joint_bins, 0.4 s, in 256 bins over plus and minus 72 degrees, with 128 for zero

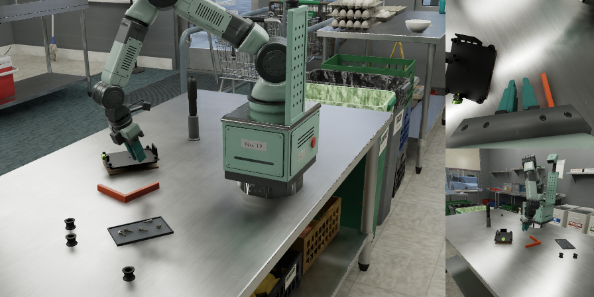R joints -23 53 17 104 -36 50 -7, 363 163 92, -12 -37 -92, -95 32 0, 16. Camera -629 1469 713, 44 -83 -35, -88 -47 -2

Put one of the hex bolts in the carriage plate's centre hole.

103 138 130 117 127 148 135 42
